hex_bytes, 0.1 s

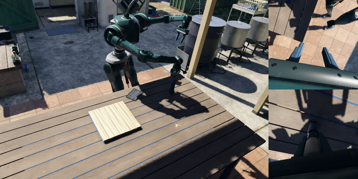R 411 978 1417, 0 100 0, -53 0 -85, 34. L 479 751 1783, -23 96 -18, -62 0 79, 54. Base. Camera 1104, 4 61 79, 100 -6 0

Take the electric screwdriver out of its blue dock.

8008047FD800800800B4E800800800800800800817800800800
